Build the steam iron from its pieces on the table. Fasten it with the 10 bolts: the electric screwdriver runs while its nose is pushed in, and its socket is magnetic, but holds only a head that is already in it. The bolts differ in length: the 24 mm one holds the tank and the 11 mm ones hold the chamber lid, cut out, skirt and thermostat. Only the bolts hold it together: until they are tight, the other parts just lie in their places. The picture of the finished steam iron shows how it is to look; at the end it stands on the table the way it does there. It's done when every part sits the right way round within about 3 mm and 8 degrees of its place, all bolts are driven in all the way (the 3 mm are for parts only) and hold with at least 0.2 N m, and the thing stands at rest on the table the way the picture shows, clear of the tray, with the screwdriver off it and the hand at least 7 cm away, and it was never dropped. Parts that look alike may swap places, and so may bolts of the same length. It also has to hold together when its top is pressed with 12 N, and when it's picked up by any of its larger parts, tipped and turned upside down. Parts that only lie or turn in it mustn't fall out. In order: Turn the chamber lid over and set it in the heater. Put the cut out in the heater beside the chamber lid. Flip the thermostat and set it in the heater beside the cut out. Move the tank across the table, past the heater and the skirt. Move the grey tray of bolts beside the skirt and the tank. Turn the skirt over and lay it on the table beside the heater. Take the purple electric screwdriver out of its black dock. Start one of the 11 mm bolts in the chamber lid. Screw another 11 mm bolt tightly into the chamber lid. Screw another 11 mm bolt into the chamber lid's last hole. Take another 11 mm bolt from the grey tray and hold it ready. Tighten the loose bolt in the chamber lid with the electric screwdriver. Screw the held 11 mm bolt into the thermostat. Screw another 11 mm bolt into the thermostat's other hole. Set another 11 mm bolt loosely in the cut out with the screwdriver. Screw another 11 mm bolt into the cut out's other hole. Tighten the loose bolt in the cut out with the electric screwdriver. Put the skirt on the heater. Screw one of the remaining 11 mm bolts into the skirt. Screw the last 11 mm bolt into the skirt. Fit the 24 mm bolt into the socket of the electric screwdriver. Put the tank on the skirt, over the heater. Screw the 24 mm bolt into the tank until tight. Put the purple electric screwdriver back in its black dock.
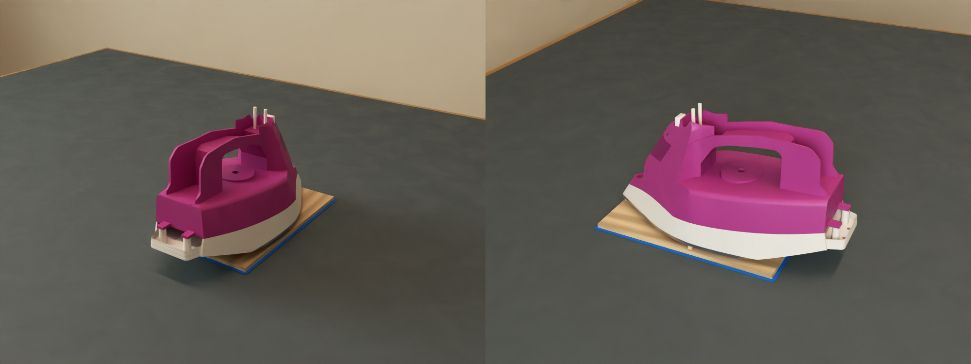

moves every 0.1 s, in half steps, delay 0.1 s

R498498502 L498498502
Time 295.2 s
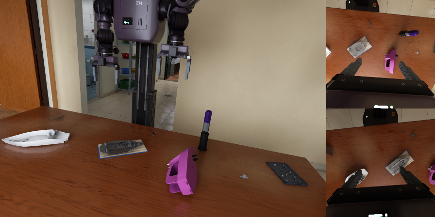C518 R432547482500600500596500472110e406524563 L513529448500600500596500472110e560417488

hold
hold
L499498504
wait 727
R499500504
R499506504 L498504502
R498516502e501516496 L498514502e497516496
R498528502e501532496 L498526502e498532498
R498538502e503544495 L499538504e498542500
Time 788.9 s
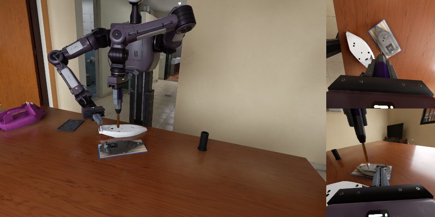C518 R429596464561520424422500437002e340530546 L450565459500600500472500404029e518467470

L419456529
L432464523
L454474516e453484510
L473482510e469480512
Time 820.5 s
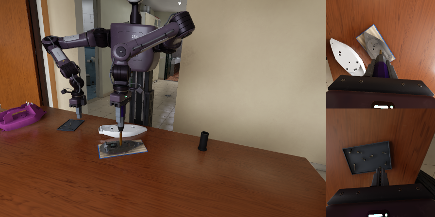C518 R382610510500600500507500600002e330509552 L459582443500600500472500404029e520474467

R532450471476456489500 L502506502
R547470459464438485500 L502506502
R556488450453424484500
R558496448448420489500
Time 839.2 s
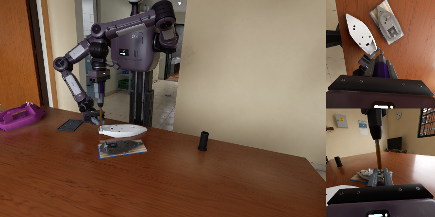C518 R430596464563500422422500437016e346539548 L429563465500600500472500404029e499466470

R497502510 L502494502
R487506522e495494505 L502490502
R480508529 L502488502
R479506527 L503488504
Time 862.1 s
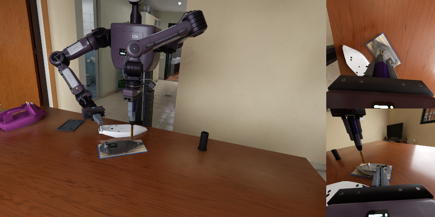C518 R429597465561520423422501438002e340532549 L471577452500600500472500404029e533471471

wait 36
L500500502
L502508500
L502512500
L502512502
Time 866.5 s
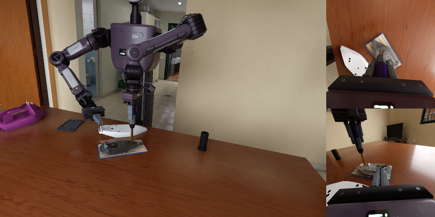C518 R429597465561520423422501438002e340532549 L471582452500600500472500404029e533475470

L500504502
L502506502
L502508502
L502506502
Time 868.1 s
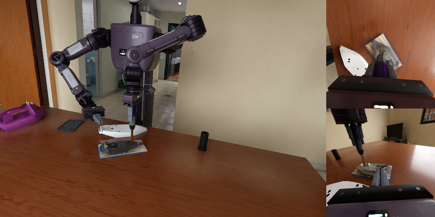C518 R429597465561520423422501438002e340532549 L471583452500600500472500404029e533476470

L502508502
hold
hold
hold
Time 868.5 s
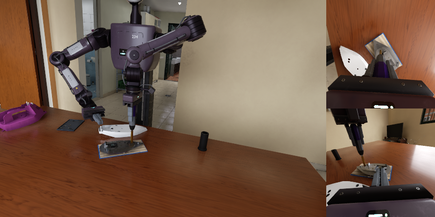C518 R429597465561520423422501438002e340532549 L471583452500600500472500404029e533476470

hold
hold
hold
hold
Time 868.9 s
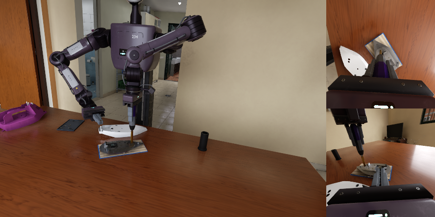C518 R429597465561520423422501438002e340532549 L471583452500600500472500404029e533476470

hold
hold
hold
hold
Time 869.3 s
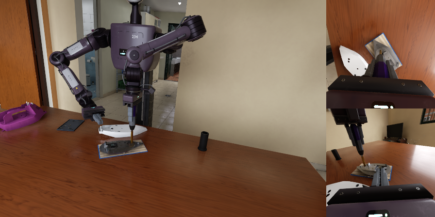C518 R429597465561520423422501438002e340532549 L471583452500600500472500404029e533476470

hold
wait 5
L502500502
L502492502
L498478502
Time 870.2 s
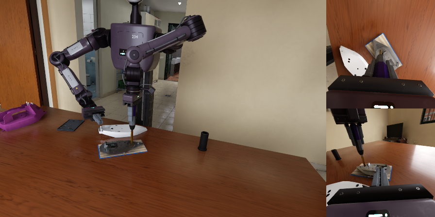C518 R429597465561520423422501438002e340532549 L471583452500600500472500404029e533476470

L495462505
L473446512
L443446524
L417448529
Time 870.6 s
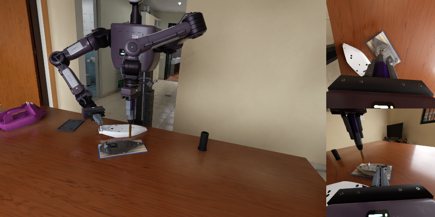C518 R430596465561520423422501438002e340532549 L467575453500600500472500404029e533473471

L407448531e422476490
L405448531
L405446531
L411448530
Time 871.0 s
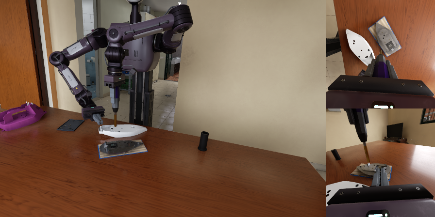C518 R429597465561520423422501438002e340532549 L446564460500600500472500404029e518468469

L419454529e425476510
L436464523e436466519
L458474516
L479482511e475486511
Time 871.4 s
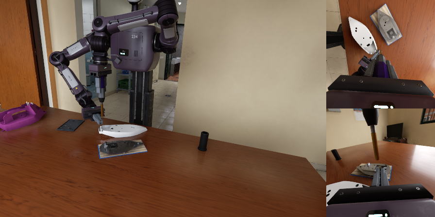C518 R429597465561520423422501438002e340532549 L430555465500600500472500404029e502462471

L495492505
hold
hold
hold
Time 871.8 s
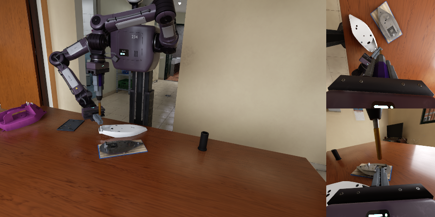C518 R429597465561520423422501438002e340532549 L428554466500600500472500404029e499460473

L502496502
R502498502498500502509
hold
R502498502500500500500
hold
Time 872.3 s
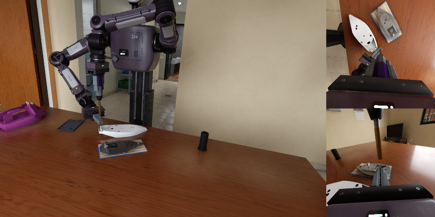C518 R429596465561520423422500438002e340532549 L428554466500600500472500404029e499460473

hold
R502500502500500500509
Re503496492
R502498502500500500509
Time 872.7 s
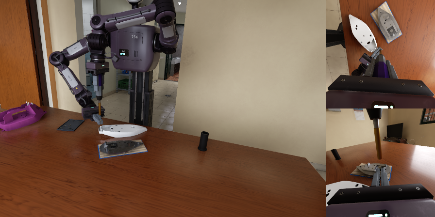C518 R429597465561520423422500438003e340532549 L428554466500600500472500404029e499460473

hold
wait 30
L502498502
L506510501
L508524501
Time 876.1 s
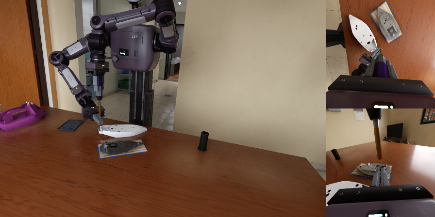C518 R429596465561520423422500438003e340532549 L428554466500600500472500404029e499460473

L508526499
L506518499
L504512501
L504506501
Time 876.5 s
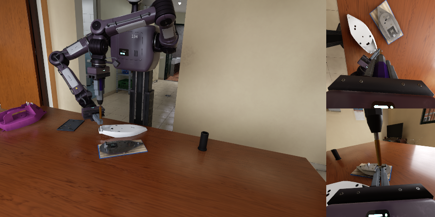C518 R429597465561520423422500438003e340532549 L429560465500600500472500404029e499463471

L502504502
L502504502
L502506502
L504506501
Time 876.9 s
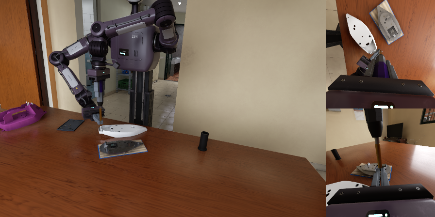C518 R429597465561520423422500438003e340532549 L429561465500600500472500404029e499464471

R504494499494500497509 L504504501
R504494499489500491500
R504494499485500490500 L503502504
R504494499485500490500
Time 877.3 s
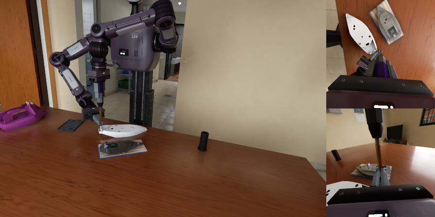C518 R429597465562516423422500438003e342533549 L429562465500600500472500404029e499465471

R504494499484500488500
R504494499484500488500
hold
R502496502496500497500
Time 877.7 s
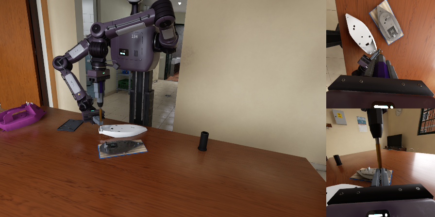C518 R429597464562502422422500438003e346539549 L429562465500600500472500404029e498465471

R502496502
hold
hold
hold
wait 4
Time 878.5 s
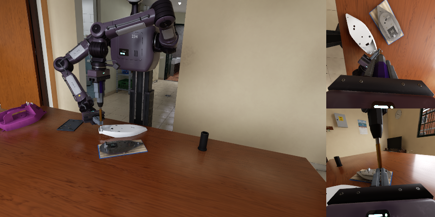C518 R429597464562501422422500438003e346540549 L429562465500600500472500404029e498465471

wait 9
L503506504
L503508504
hold
hold
hold
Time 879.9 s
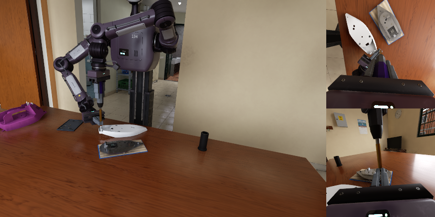C518 R429597464562501422422500438003e346540549 L429563465500600500472500404029e498465471

hold
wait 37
L502500502
L502496502
R502496502500500500514 L503494504
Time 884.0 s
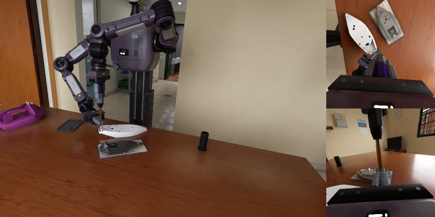C518 R429597464562501422422500438003e346540549 L429563465500600500472500404029e498465471

R502496502500500500513
hold
L502500502
hold
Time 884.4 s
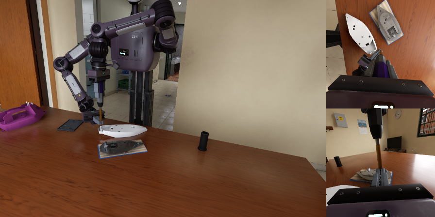C518 R429596464562501422422500438003e346539549 L429562465500600500472500404029e498465471

hold
R497504508 L502494502
R487506522 L502490502
R480506531 L502486502
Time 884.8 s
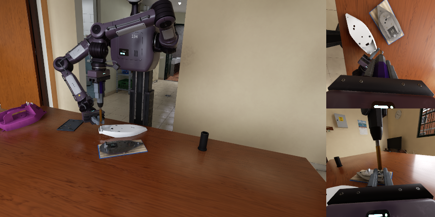C518 R429596465562500422422500438016e346540549 L429562465500600500472500404029e499465471

R480506529 L503486504
R475508522507506505497 L510494497
R462510517522518513496 L524504483
R440514520539530523509 L542512466
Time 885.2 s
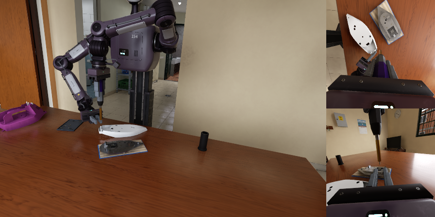C518 R424598470561503421421500439016e343538553 L430561465500600500472500404029e499464471

R419522529557542531500 L560518452e540506495
R406524537567548531500 L569522444
R401524544574550526497 L571526440
R409520545569548517500e472434516 L562526447
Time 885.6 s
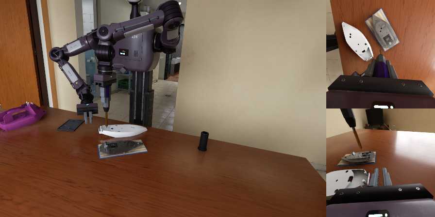C518 R407603476532545417406502465012e333524563 L441565455500600500472500404029e508466469

R426512536556538511497 L542522464
R439510528547532506500 L525518478
R443510530543530502500 L522518485
R445508530542530498497 L517518492
